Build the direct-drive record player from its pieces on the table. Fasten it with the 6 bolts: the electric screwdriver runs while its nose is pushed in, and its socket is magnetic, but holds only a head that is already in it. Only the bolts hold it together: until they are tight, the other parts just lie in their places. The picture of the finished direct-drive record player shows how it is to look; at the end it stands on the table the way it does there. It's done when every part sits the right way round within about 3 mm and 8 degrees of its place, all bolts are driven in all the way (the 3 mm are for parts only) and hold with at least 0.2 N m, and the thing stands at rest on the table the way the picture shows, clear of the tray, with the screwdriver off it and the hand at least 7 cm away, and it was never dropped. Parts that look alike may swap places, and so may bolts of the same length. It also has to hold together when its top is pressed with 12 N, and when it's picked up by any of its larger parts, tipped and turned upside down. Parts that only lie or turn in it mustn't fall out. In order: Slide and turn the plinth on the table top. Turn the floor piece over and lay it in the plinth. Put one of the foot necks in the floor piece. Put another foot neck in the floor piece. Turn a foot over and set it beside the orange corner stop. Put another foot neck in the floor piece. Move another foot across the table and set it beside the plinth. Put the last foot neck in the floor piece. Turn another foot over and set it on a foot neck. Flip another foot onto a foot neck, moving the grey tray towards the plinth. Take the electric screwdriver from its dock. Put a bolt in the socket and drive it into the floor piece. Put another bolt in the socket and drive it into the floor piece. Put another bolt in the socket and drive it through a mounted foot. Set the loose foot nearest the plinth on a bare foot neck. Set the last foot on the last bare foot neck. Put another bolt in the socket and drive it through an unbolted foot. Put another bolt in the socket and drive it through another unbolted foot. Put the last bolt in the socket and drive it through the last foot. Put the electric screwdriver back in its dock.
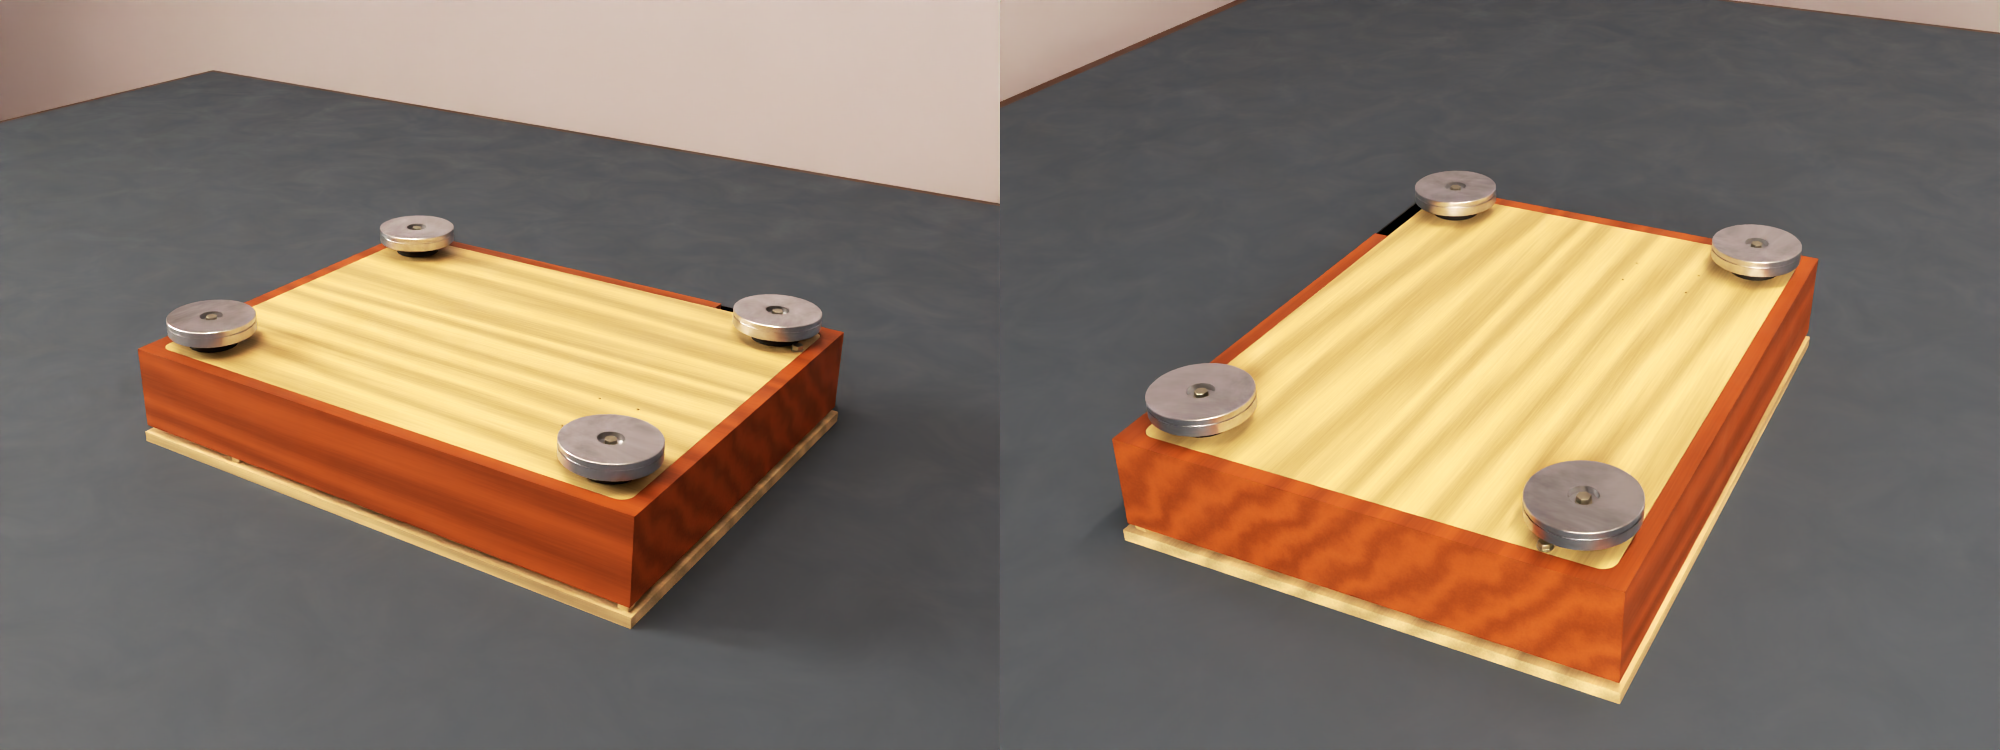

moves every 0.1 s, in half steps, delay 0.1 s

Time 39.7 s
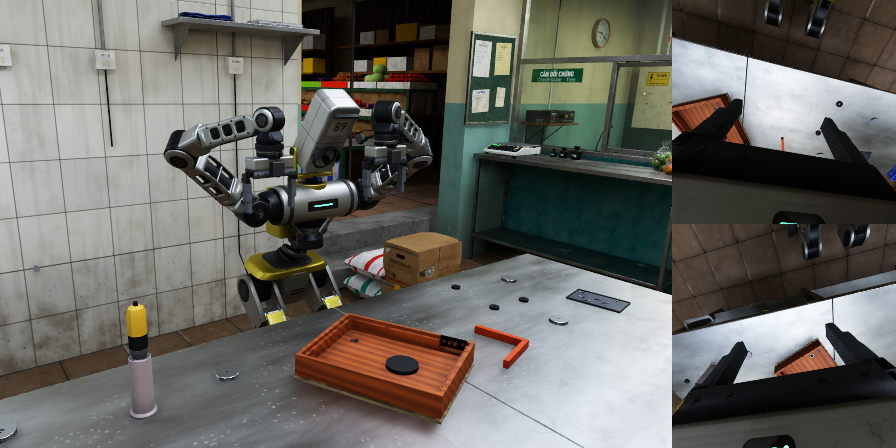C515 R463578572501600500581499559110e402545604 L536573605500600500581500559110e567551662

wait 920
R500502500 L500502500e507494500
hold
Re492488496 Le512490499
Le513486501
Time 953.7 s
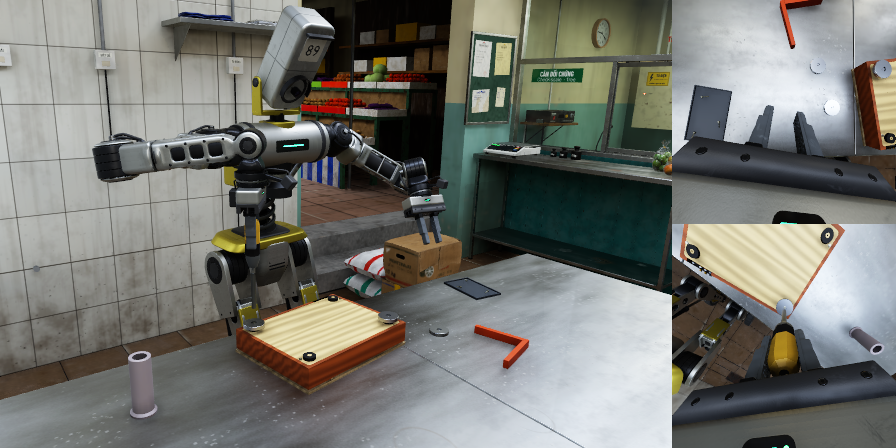C515 R459587525500600501499501400031e387543531 L569608599522587455410500456043e563582692

L448552441500490500512
L448554444500490500500
L448556448500490500512
L447556446500490500500
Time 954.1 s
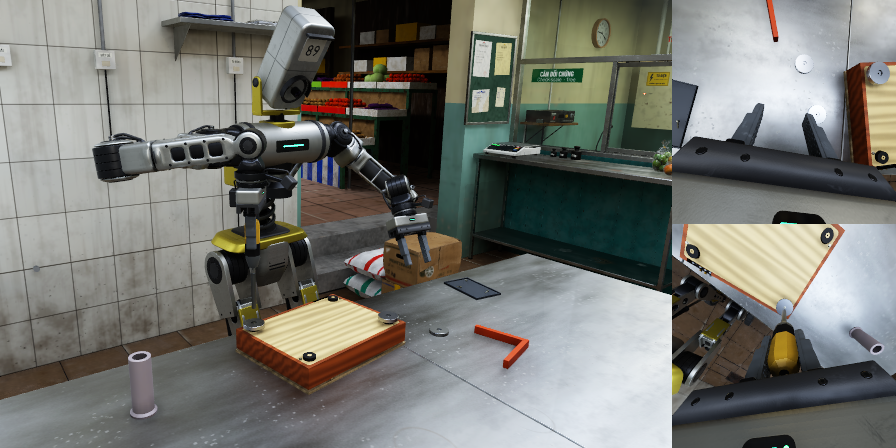C515 R459587525500600501499501400031e387543531 L558620587526587457414500449067e558593678

L446556445500490500510
L448558444500492500500e465530441
L451558446498492501500e484510444
L462552458497494499500e499496455
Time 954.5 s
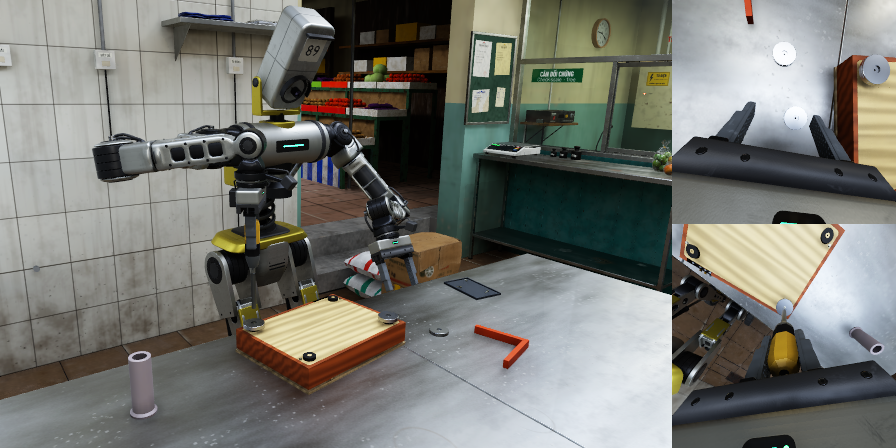C515 R459587525500600501499501400031e387543531 L546633574528587459418500443077e551599664

Re498492501 L477548477500496500500e504492473
L489532491
L498512497500500500505
hold
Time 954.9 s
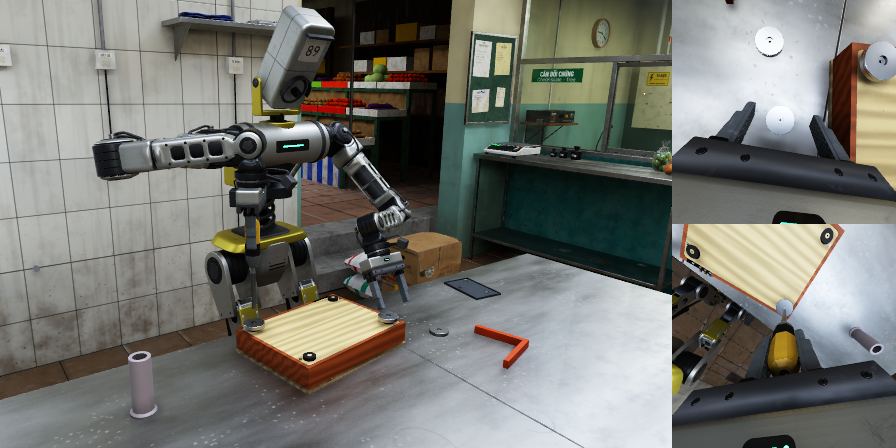C515 R459587525501600501499501400031e387542531 L543640571530587460419501441081e551598661

hold
L498498501498500501497
hold
L501500502
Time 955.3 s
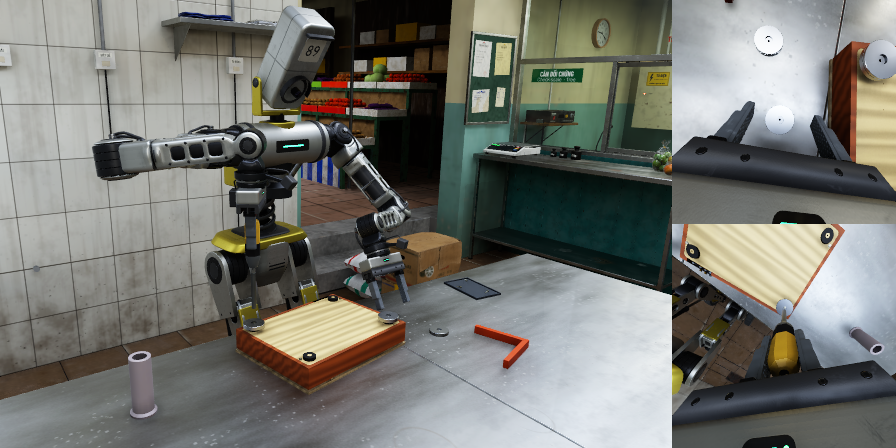C515 R459587525501600501499501400031e387542531 L543640571529587459419500442079e551598661

hold
hold
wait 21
L500506500500500500485
L498522501
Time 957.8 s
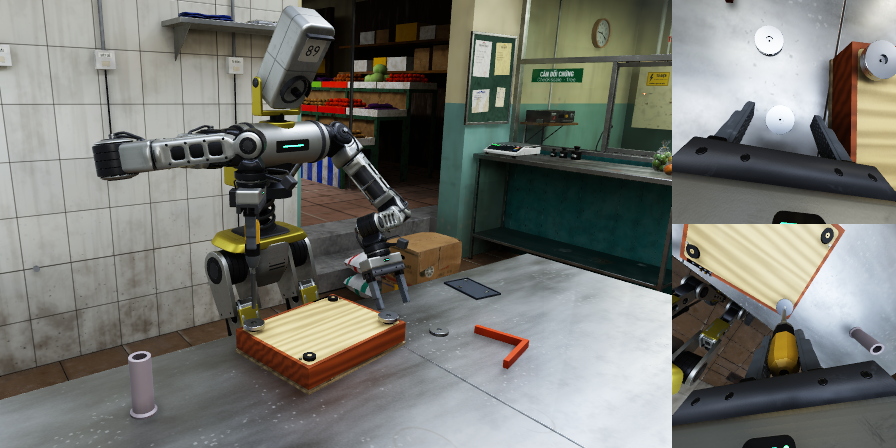C515 R459587525501600501499501400031e387542531 L543640571529587459419500442077e551598661

L498530504500500500484e499502503
L499528503
L501524502e504496499
L498520501
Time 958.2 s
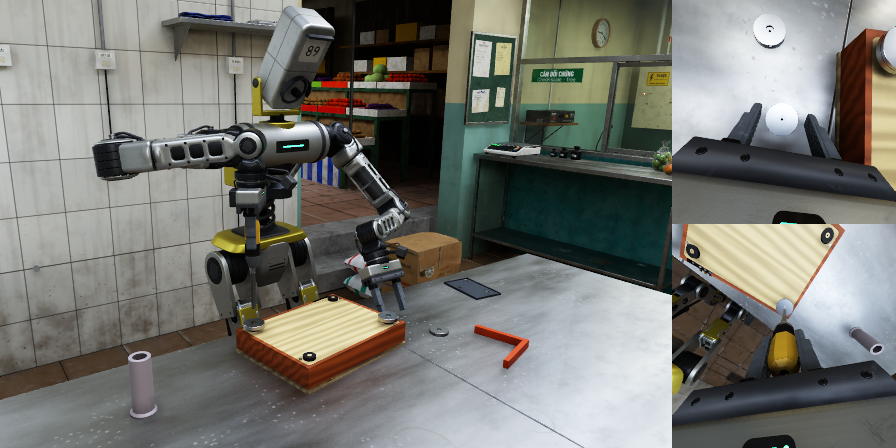C515 R459587525500600501499501400031e387542531 L543646571529587459419500442061e551599662

L501512502
hold
hold
L500500500500500500460
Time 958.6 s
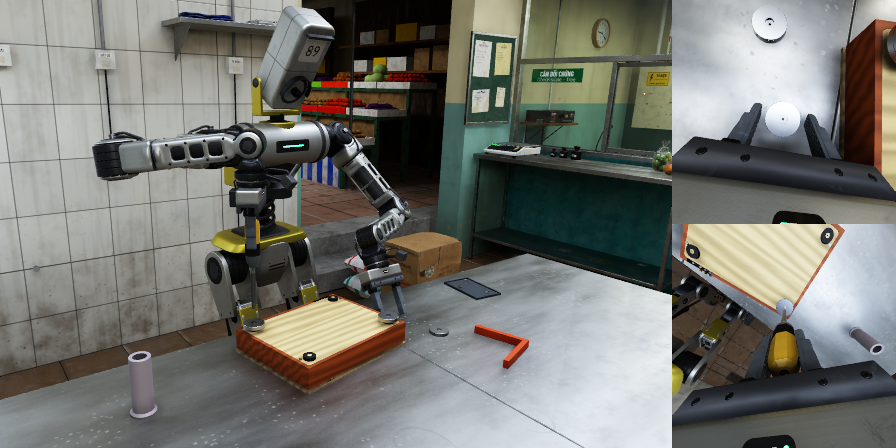C515 R459587525501600501499501400031e387542531 L543648572529587459419500442061e551599662

L500500500500500500460
L500500500500500500460
L500500500500500500490
L500500500500500500490
L500500500500500500490
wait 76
L494478502e508490494
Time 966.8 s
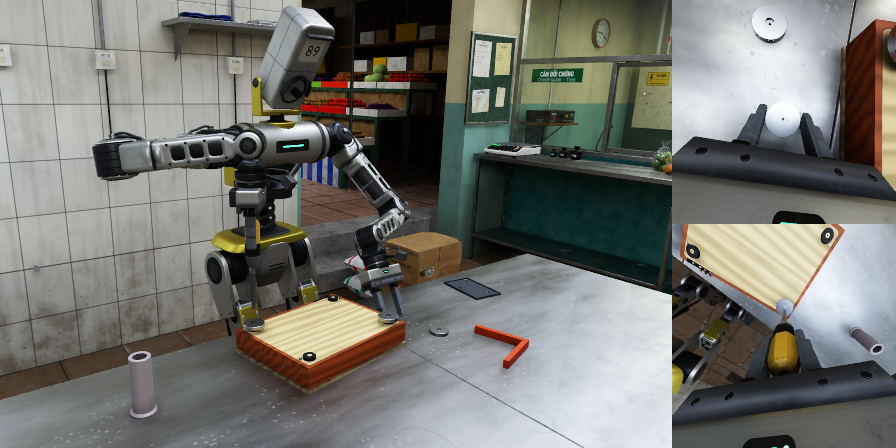C515 R459587525501600501499501400031e387542531 L543648572529587459419500442047e551599662

L488446503
L477422506
L468412507e519474475
L443426509500504500500e521470464
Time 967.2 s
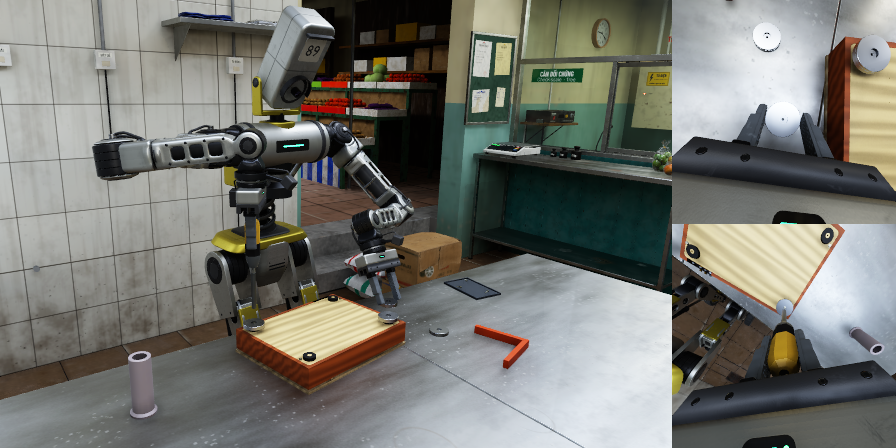C515 R459587526501600501499501400031e387542531 L538633573529586459419500442047e555595659

L416452511502512499500e516468456
L399476515502514499500e507468447
L394488518500514500500e503468440
L394498518501514502500e494470434
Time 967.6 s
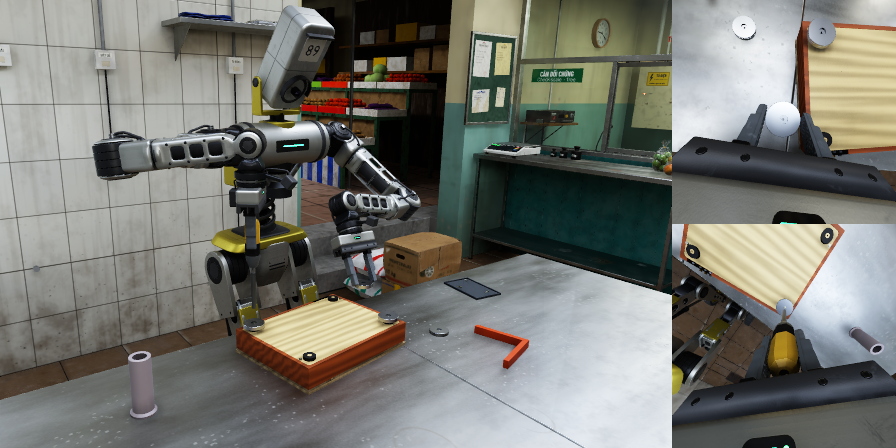C515 R459587525500600501499501400031e387542531 L518626576526586456414500449047e557588648

L397502516501514502500e484468426
L417510513501512502500e482472437
L443522509500508500500e484482458
R500498500 L470522506500504500500
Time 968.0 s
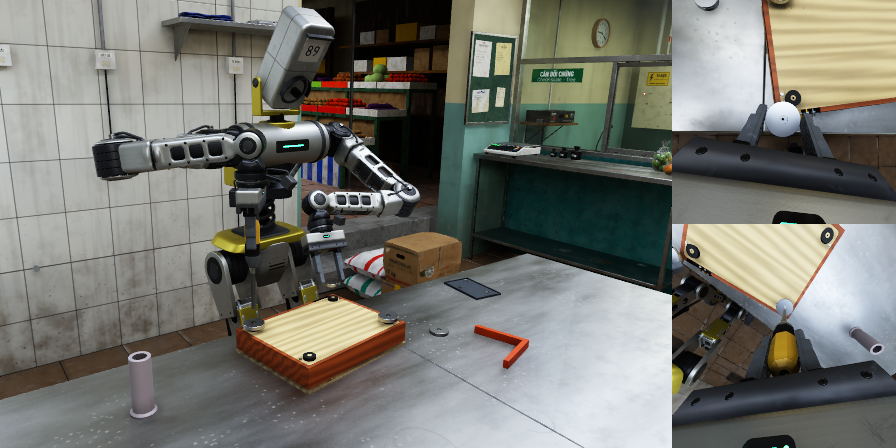C515 R459587525501600501499501400031e387542531 L500628579522586455410500457047e553582635

hold
hold
hold
hold
hold
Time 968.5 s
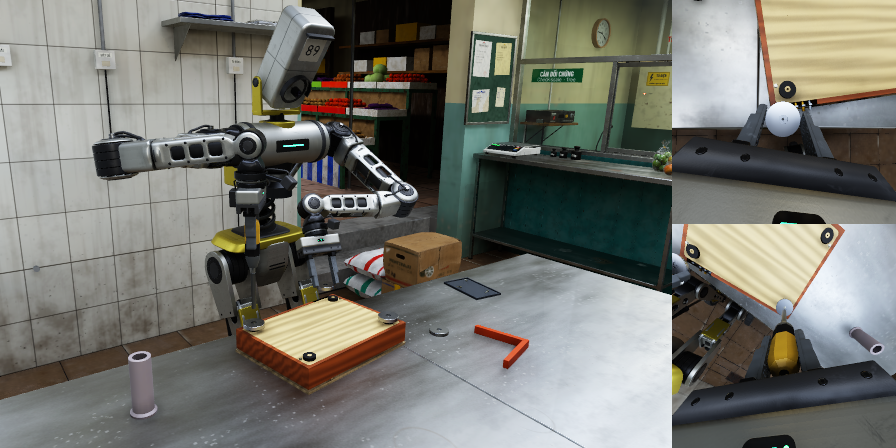C515 R459587525501600501499501400031e387542531 L499630579522586455410500457047e552583634

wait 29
L504500492
L512500475
L518502462
L517502457
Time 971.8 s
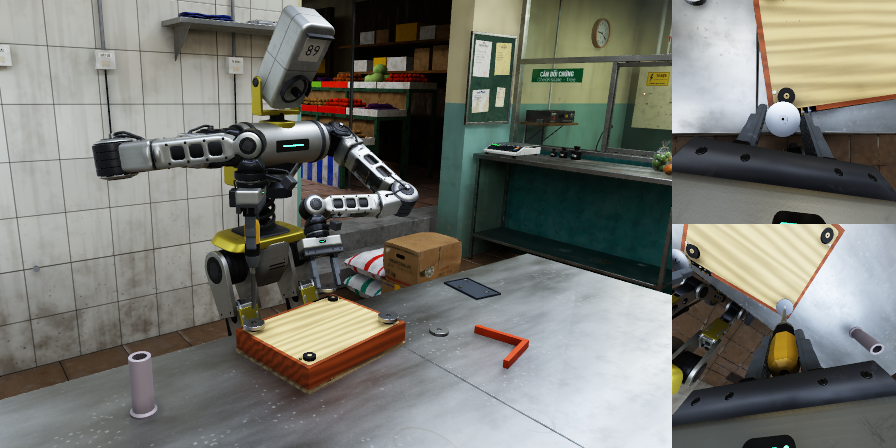C515 R459587525501600501499501400031e387542531 L501630574522587455410500457047e552582633

L514502464e502486489
L509504477
L505506489
L502508496
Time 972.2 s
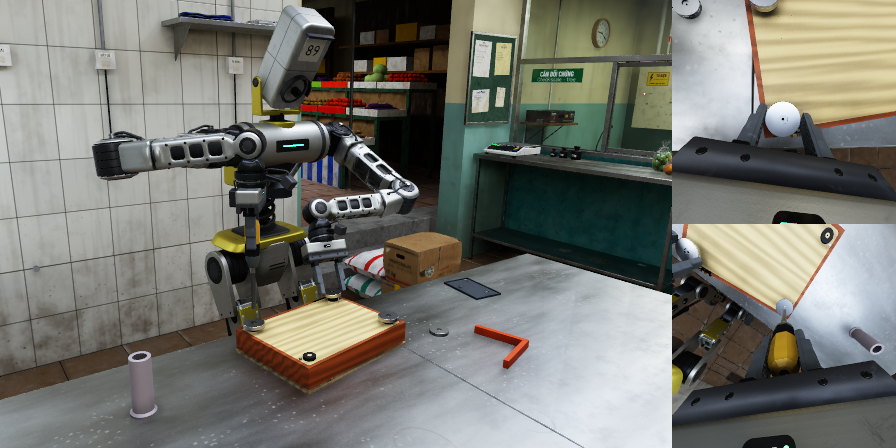C515 R459587525501600501499501400031e387542531 L503631569522586455410500457047e552580632

L502508499
hold
hold
hold
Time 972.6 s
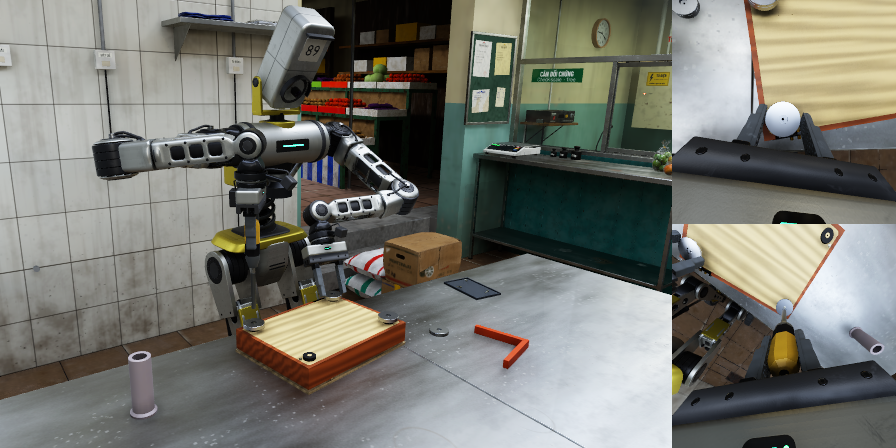C515 R459587525501600501499501400031e387542531 L503632569522586455410500457047e552580632

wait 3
L498500501501502502515
hold
L500500500500500500500
hold
hold
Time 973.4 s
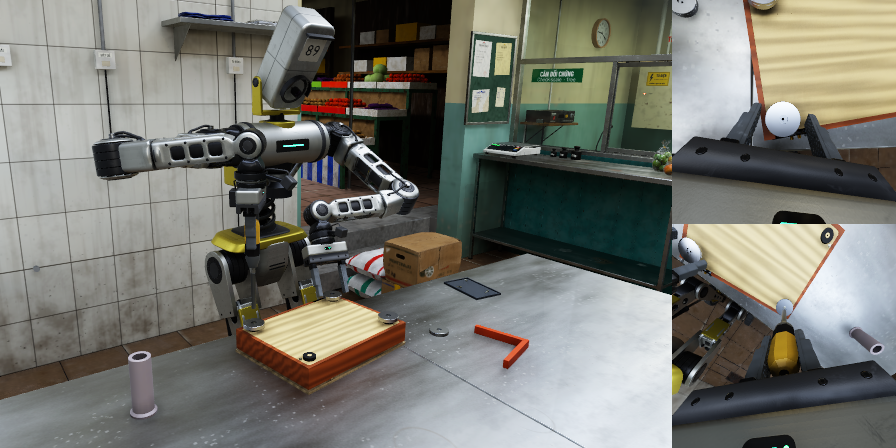C515 R459587525501600501499501400031e387542531 L503632569521587455409500458062e552580632

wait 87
L504494499
L515474497
L534462494500500500503
L563474486500498500500
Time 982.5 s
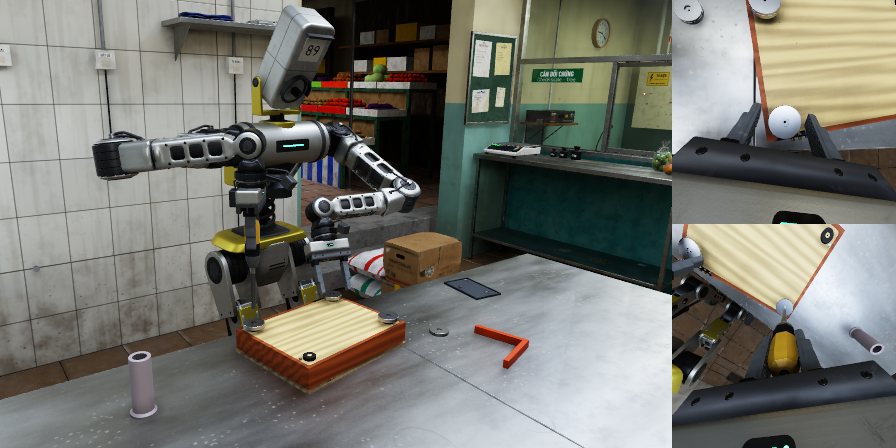C515 R459587525501600501499501400031e387542531 L507627568521587455409500458065e555577633

L589494481500496500503
L598506480
L595512480500498500500
L595514480
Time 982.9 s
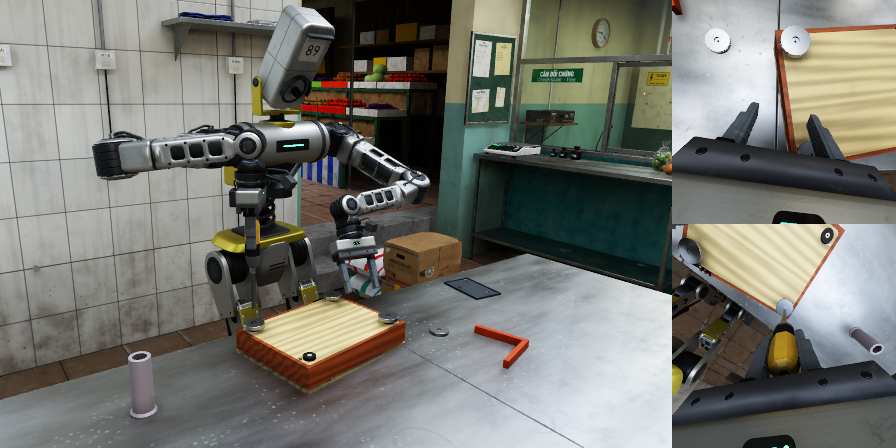C515 R459587525501600501499501400031e387542531 L527628563522587455410500456068e563573641

L594514478500498500505
L594514475500496500500e518484519
L596514474499496498503
L594514475
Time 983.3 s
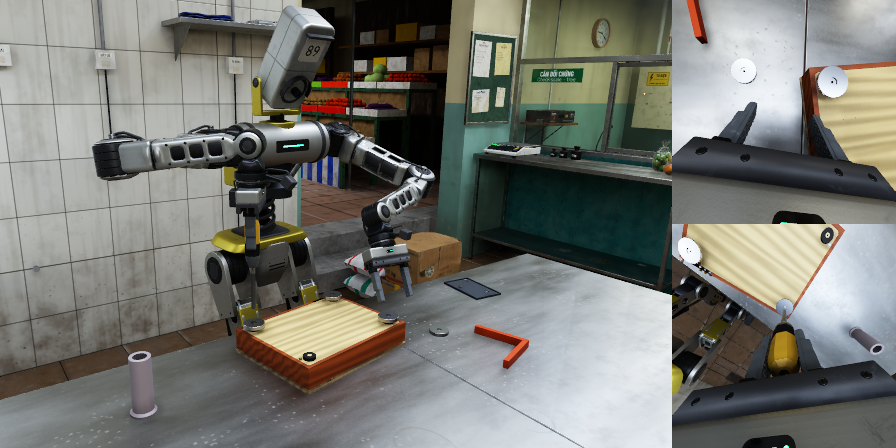C515 R459587525500600501499501400031e387542531 L547631558523587456411500454076e566570646

L591514477500498500500
L585518479500496500500
L574522481498496501503
L553530489
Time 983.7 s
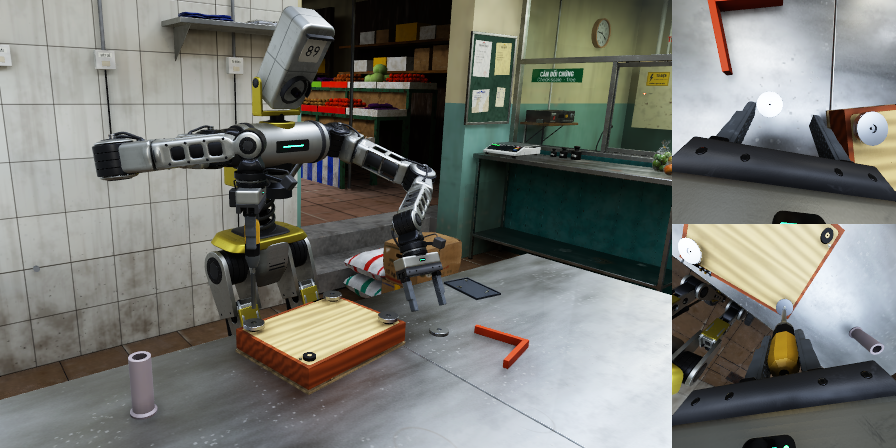C515 R459587525501600501499501400031e387542531 L566635553524587456412500452079e567570646

L533530495
L513518498
hold
L498500501
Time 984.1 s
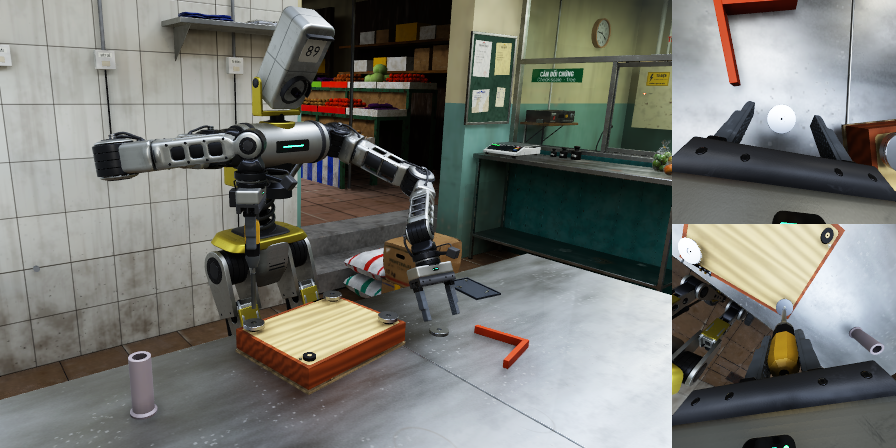C515 R459587525501600501499501400031e387542531 L570639552524587456412500452079e566572645

hold
hold
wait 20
L499508498500500500485
L499526498
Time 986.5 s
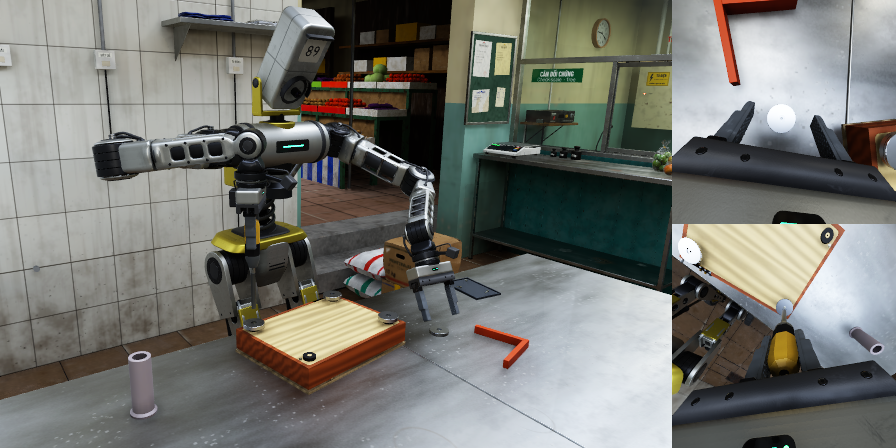C515 R459587525501600501499501400031e387542531 L570639552524587456412500452079e566572645

L499536498502500499487
L497534499
L498526501
L500518500
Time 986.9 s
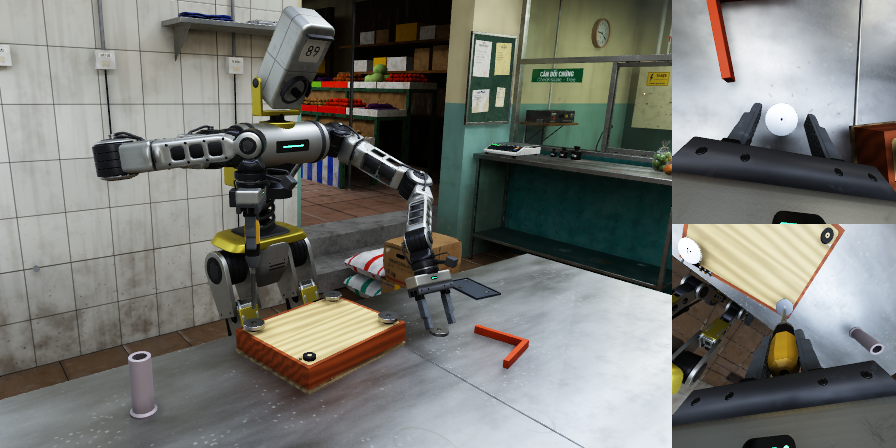C515 R459587525501600501499501400031e387542531 L570646552524587457412501452060e563575644

L500512500
hold
hold
L500498500498500501460
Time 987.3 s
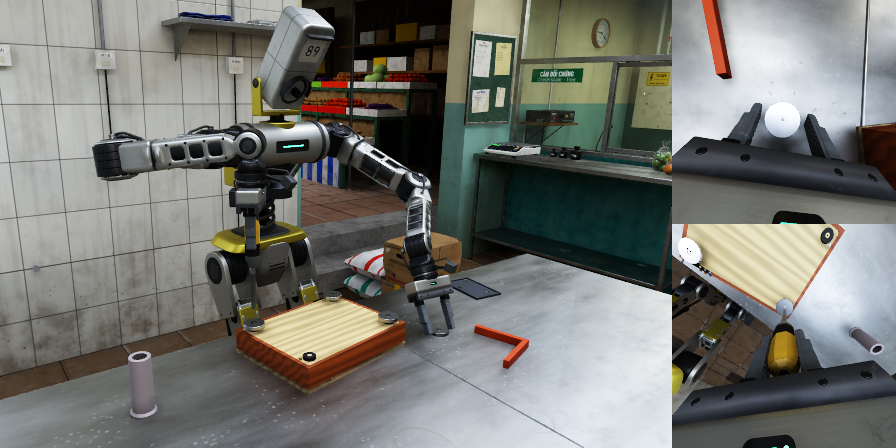C515 R459587525501600501499501400031e387542531 L570649552524587457412501452060e563576643

L500500500498500501460e503494501
L500500500500500500460
L500500500500500500490
L500500500500500500490
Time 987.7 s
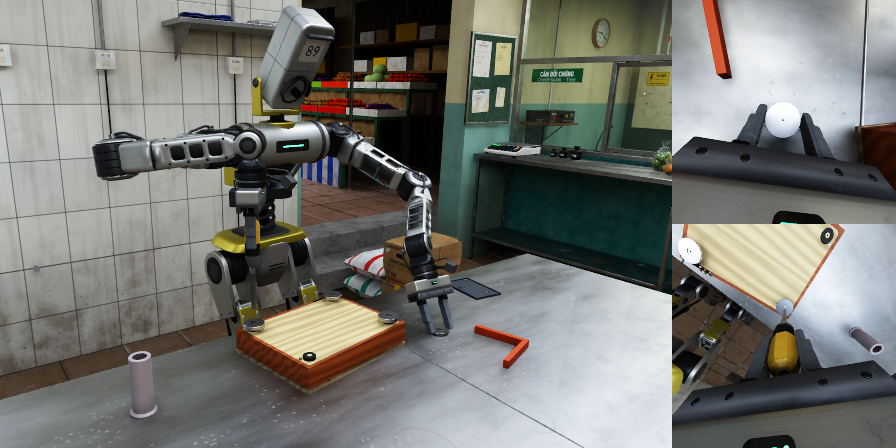C515 R459587525501600501499501400031e387542531 L570648552524587456412500452047e563575643

L500500500500500500490
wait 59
R500496500 L501498502
R506482501 L501480509
R512462504 L502454521
R531454506 L505438543500502500500
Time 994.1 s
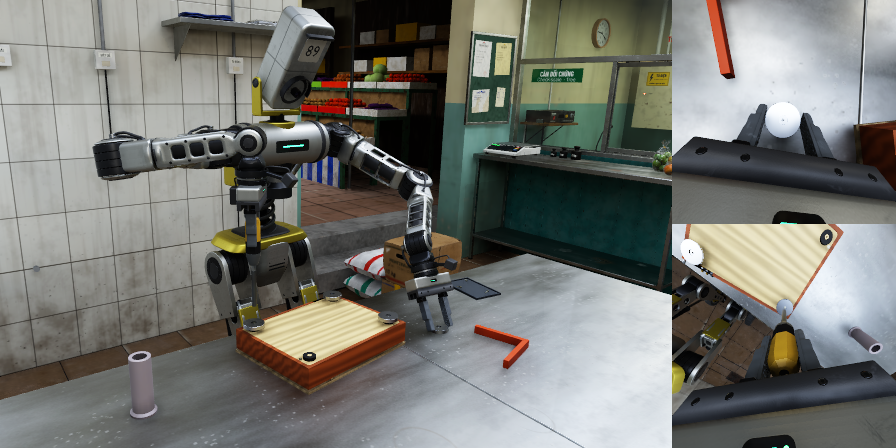C515 R460583526501600501499501400031e389541530 L570644554524587456412500452047e565573646

R550458510 L508434565500504500500
R564468512 L509438578500504500500
R568476512 L508444584500504500500
R560484510 L505448586
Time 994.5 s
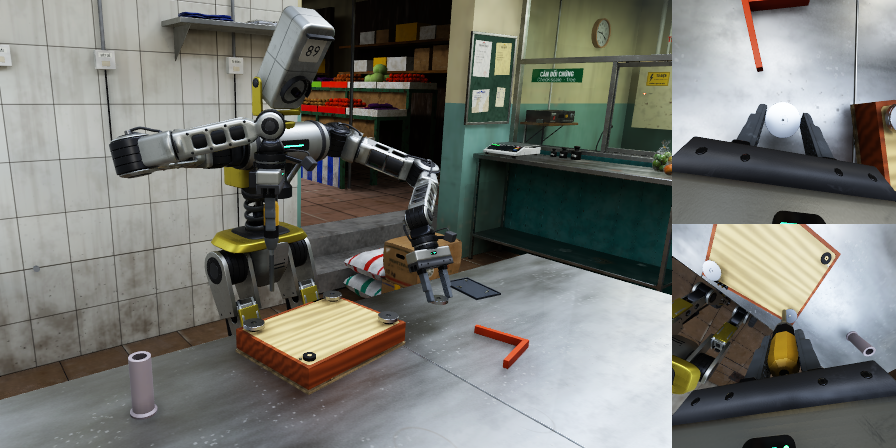C515 R473576528500600501499501400031e403539525 L572630570523586455411500454047e573566664

R546490508 L503450587501504502500e516460588
R525494505 L504452589501504502500
R508496502 L509452588500504500500
L510448587500504500500
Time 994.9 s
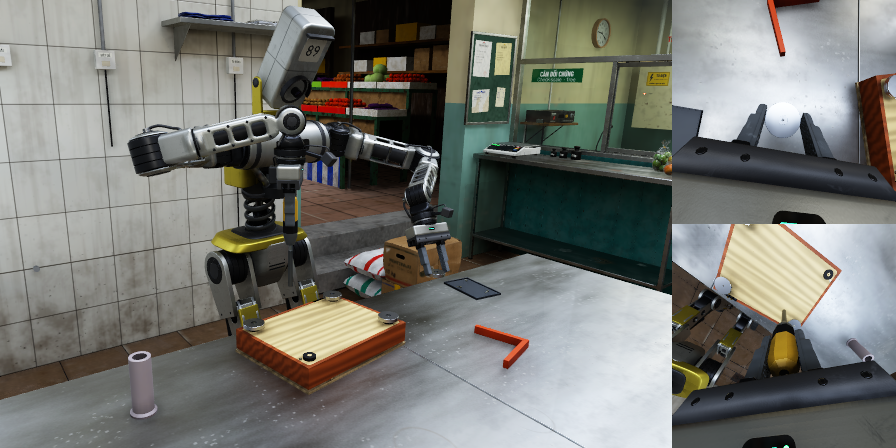C515 R479575529500600501499501400031e409538523 L573619589522586455410500457047e575558684

L512446586501504502500
L510456573503504501500
L505470554
L504484531500502500500
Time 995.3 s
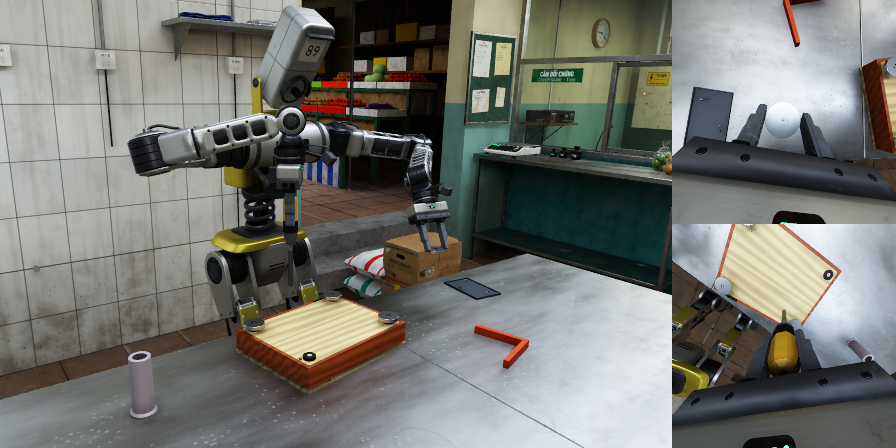C515 R479575529500600501499501400031e409538523 L575610605521587455409501459047e572551701

L501494512
hold
L500500500
hold
hold
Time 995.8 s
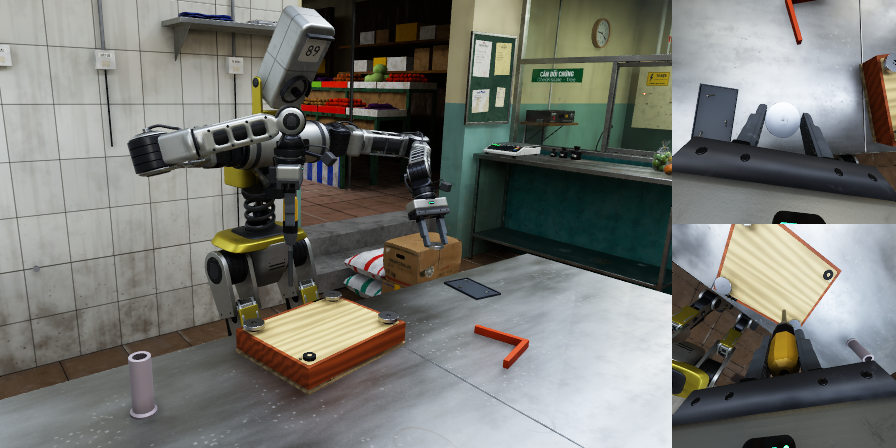C515 R479575529500600501499501400031e409538523 L575609606521587454409500460047e571550702

hold
B500500499
R494498499498502501500 L498500494 B500500491
R483498497498506501500 L495500482500504500500 B500500478
R467498494500508500500 L488500465500508500500 B500500463
R454498492502510499500 L481498455500512500500 B500500450
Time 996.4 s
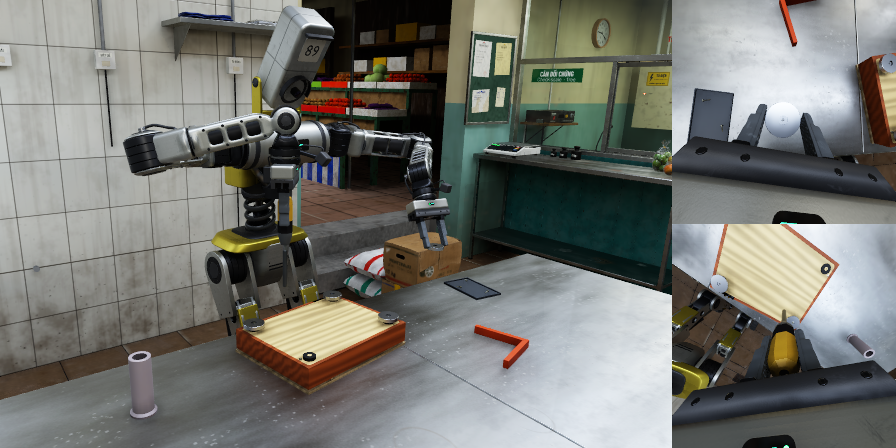C515 R471575528500600500491500400031e398538527 L573609598517587453406500466047e576551691

R451500495502512499500 L478498452500512500500e512502453 B500500439
R456500499500510500500 L478498460500510500500 B500500433
R467498501498508501500 L483498471499508498500 B500500429
R481498503 L488500482 B500500429
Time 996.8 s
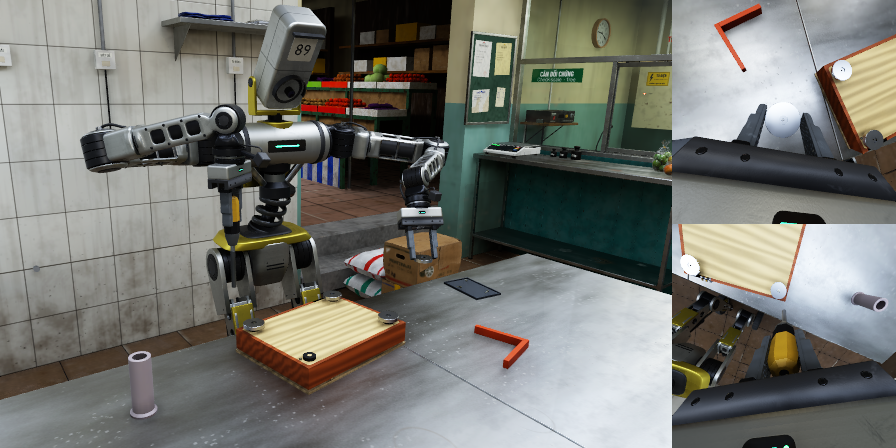C515 R439575527501600500466500406031e368539546 L556609568504587451400500492047e583552657

R492498503500502500500 L493500493500502500500 B500500432
R503498501 L502500503500500500500 B500500439
R514498495500498500500 L513498513500496500500 B500500448
R526498492501494502500 L522500522500494500500 B500500460
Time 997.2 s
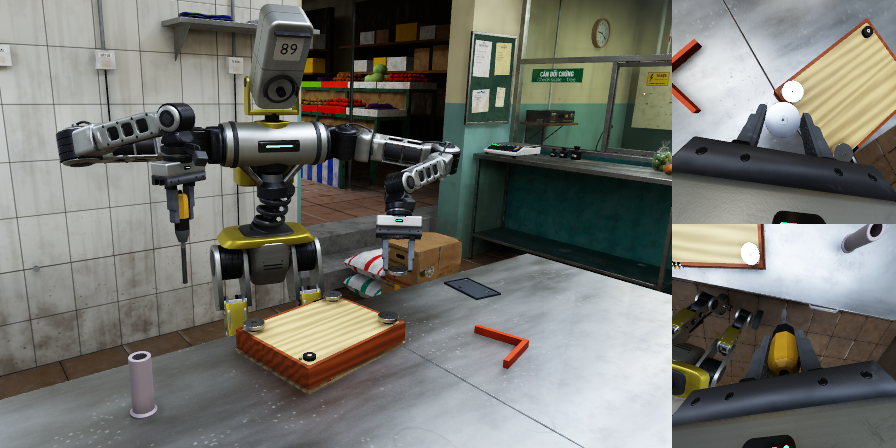C515 R415575533501600500446500416031e351539563 L538609549494587450401501513047e583552633

R537498490501490502500 L530500526500492500500 B500500474
R544498487500488500500 L537500533500490500500 B500500489
R546498486500488500500 L539500536500488500500
R540498488500490500500 L533500531498490501500
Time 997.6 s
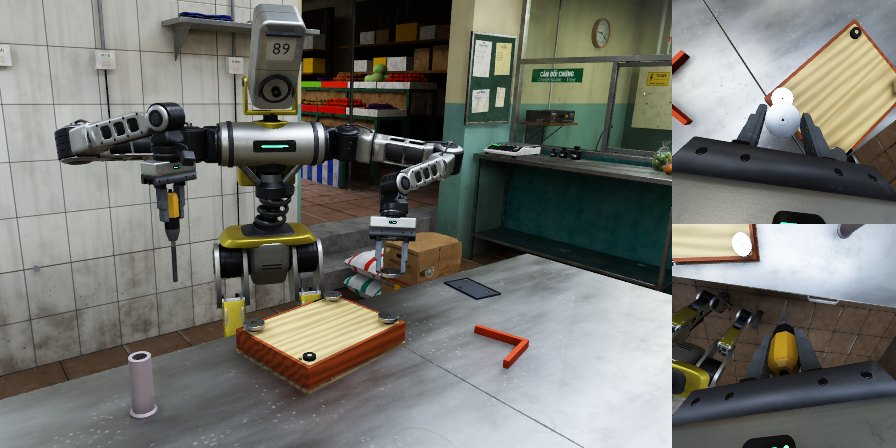C515 R416575532500600500447500415031e354538561 L539609549495587450401501513047e584551636

R524498493 L520500518501494502500
R509498496499498498500 L507500507
L504500502500498500500
hold
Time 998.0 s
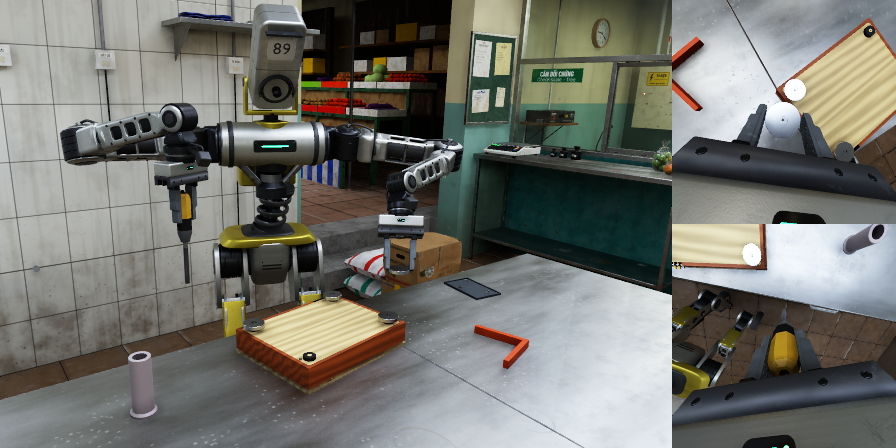C515 R421575531501600500451500413031e357538559 L543609553496587451400500508047e585550639

R501498502
hold
hold
hold
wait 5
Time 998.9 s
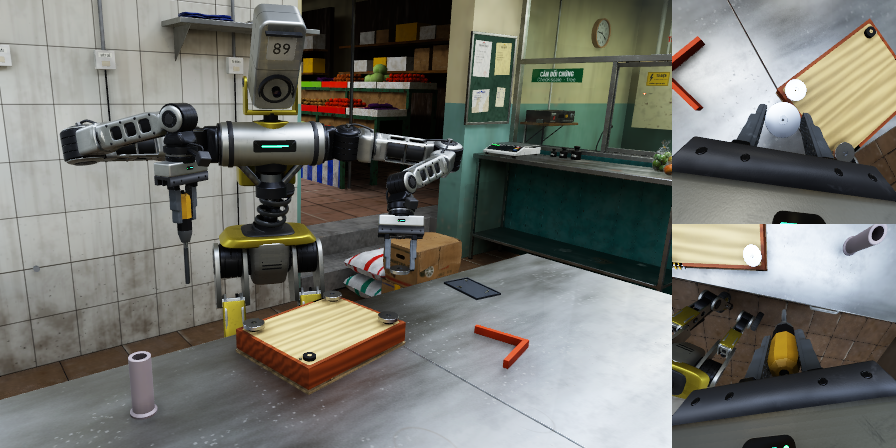C515 R421575531501600500450500413031e357538559 L543609553496587450400500508047e585550639

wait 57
L500498500
L492482491
L477464480
L458476459500502500500
L443504440500504500500
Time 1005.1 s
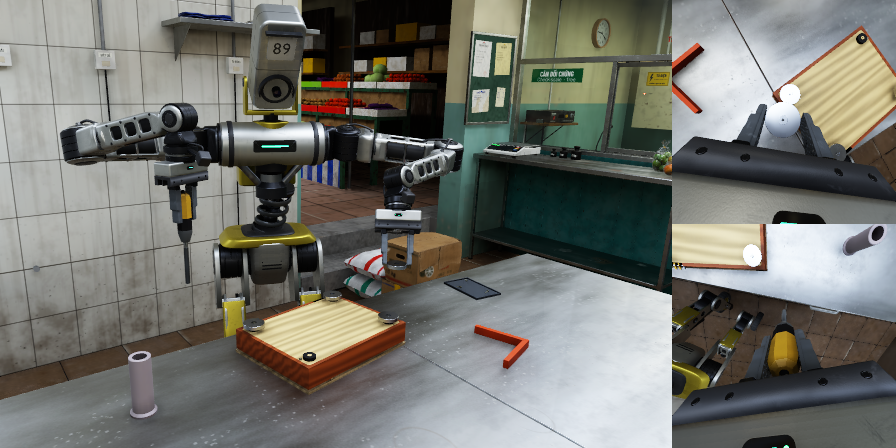C515 R421575531501600500450500413031e357538559 L538604548496587450400500509047e584551633

L435526433500506500500
L431534433
L429536434498504501500e458524413
L431536433498506501500
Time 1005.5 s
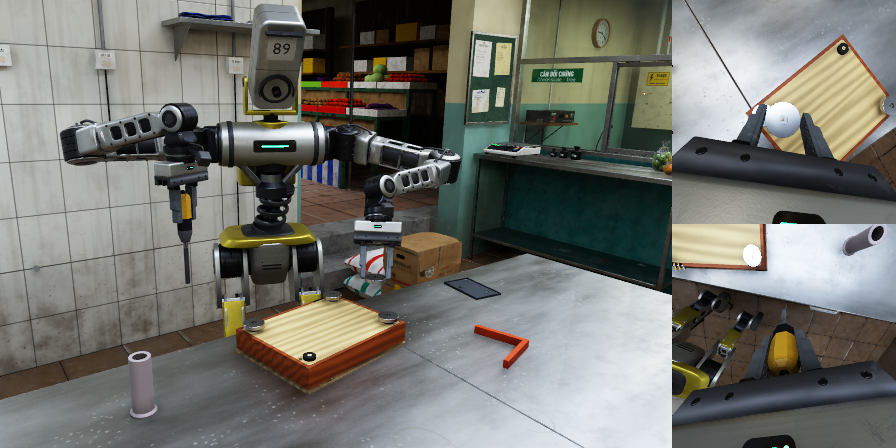C515 R421575531501600500450500413031e357539559 L523611534494587451401500512047e576556612

L434534431499506498500
L434534434499504498500
L433534432498504501500
L431534430498506501500
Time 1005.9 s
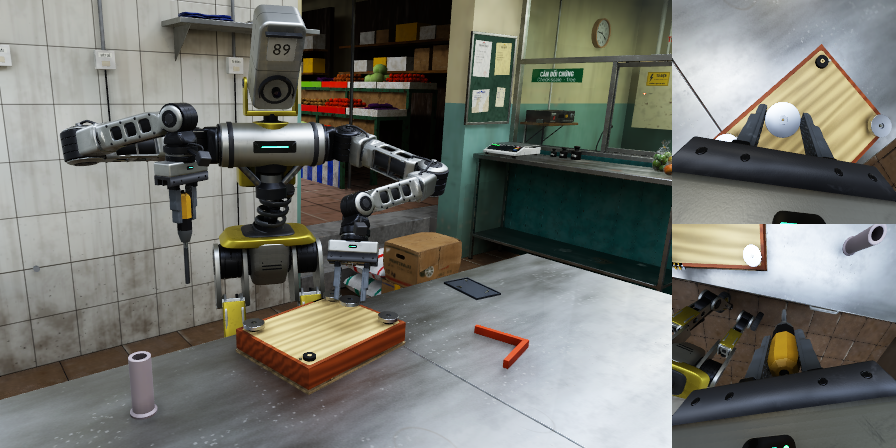C515 R421575531501600500450500413031e357539559 L508619519492587451401500516047e563562596

L434534431
L436536434500504500500
L451536449
L469534468497502499500
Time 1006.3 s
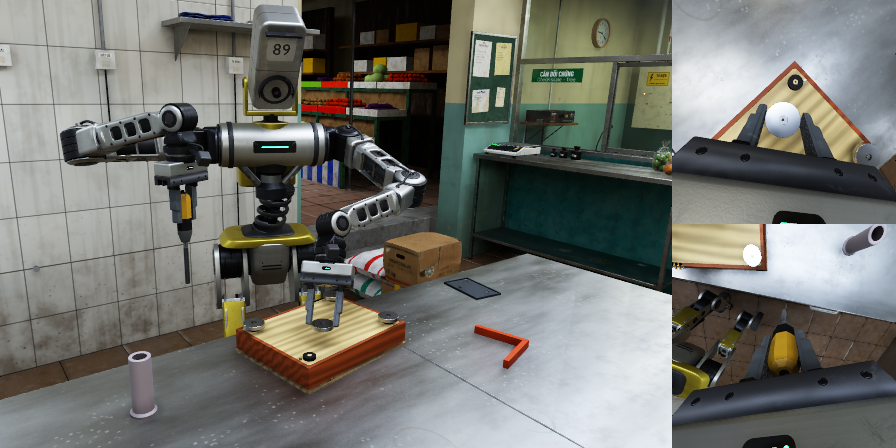C515 R421575531501600500450500413031e357539559 L494627505491587452402500519047e546567585

L484524484497502499500
hold
hold
hold
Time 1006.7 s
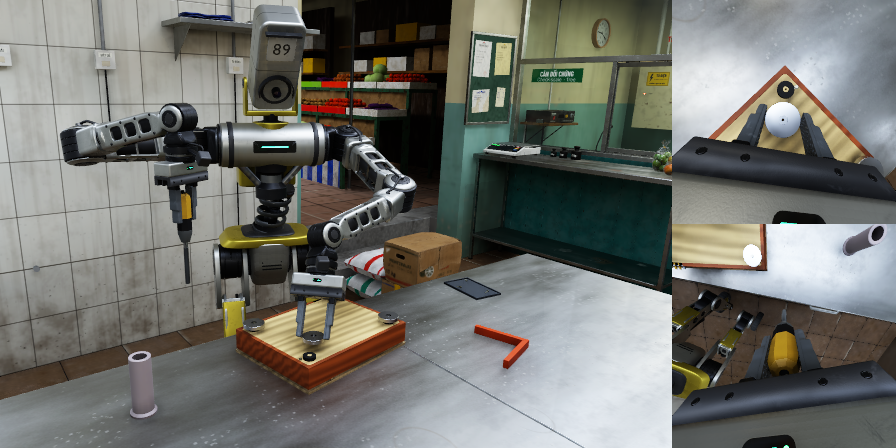C515 R421575531501600500450500413031e357539559 L492630503490586451402500520047e543568584

hold
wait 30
L499500496
L497500478
L493502461
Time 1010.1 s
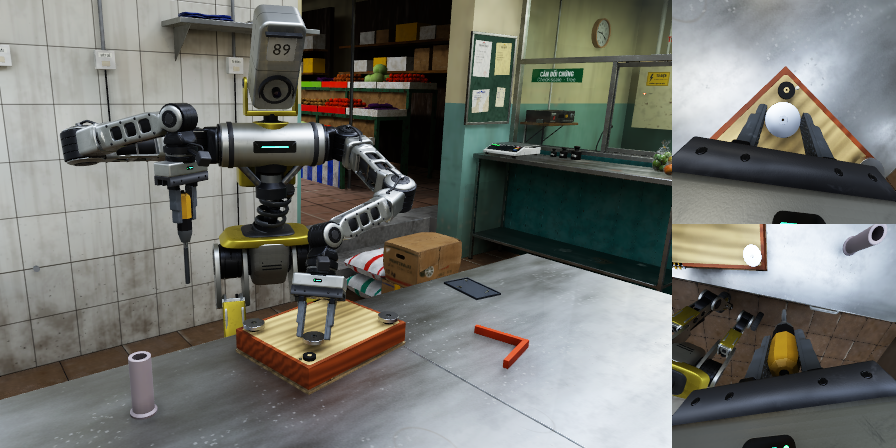C515 R421575531501600500450500413031e357539559 L492630501490587451402500520047e542568583

L491502455
L493504461
L497506473
L499508484
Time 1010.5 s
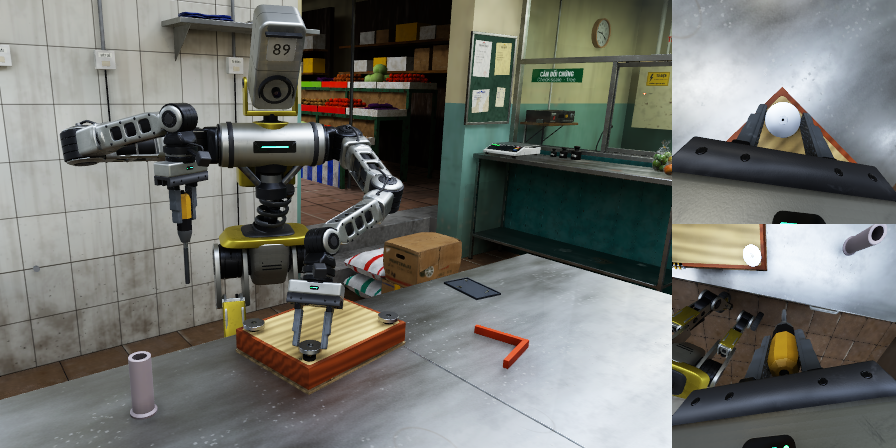C515 R421575531501600500450500413031e357539559 L491631493490587451402500520047e533568580

L499508491
L499506498
L500504500
hold
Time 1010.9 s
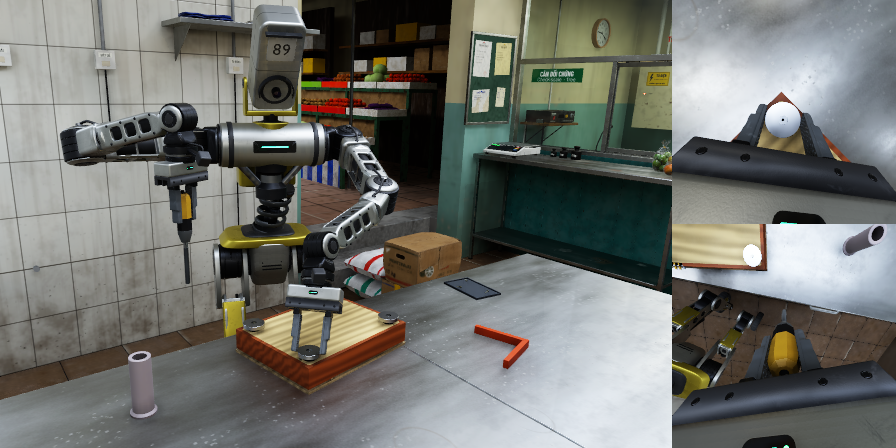C515 R421575531501600500450500413031e357539559 L491632492490587451402500520047e531569579

L500500500
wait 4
L500500500500500500514
hold
hold
